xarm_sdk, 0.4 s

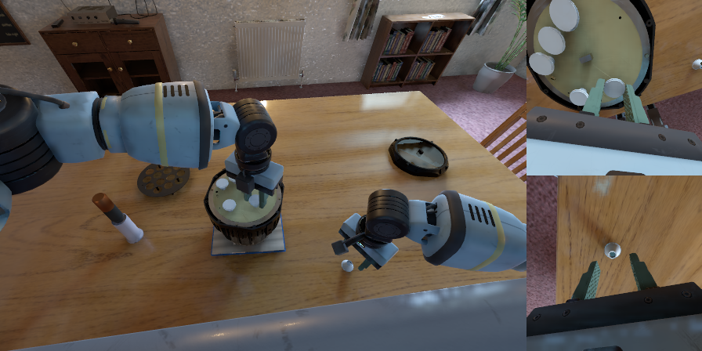R 337 -266 59, 0 0 -100, 87 49 0, 48. L 453 -28 193, 0 0 -100, -59 -81 0, 31. Base. Camera 146 -10 629, 65 -8 -75, -12 -99 0
right.set_servo_cartesian([336.8, -266.5, 59.0, -179.9, 0.1, 119.6])
right.set_gripper_position(368)
left.set_servo_cartesian([452.8, -28.3, 192.7, 179.8, 0.2, -36.3])
left.set_gripper_position(237)
base.move(0.0, 0.0, 0.0)

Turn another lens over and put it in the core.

left.set_servo_cartesian([452.8, -28.3, 184.7, 179.8, 0.2, -36.3])
left.set_gripper_position(4)
base.move(0.1, -0.1, 0.0)
